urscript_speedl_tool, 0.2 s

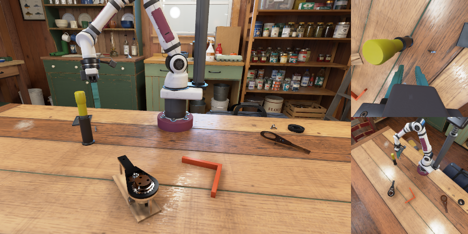R -304 254 739, 9 98 -16, -31 18 93, 27. Camera 395, 0 38 93, 100 -1 0

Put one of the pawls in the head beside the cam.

speedl(in_tool([0.034, 0.135, 0.045, 0.08, 0.04, 0.12]), a=5)
rq_move(168)
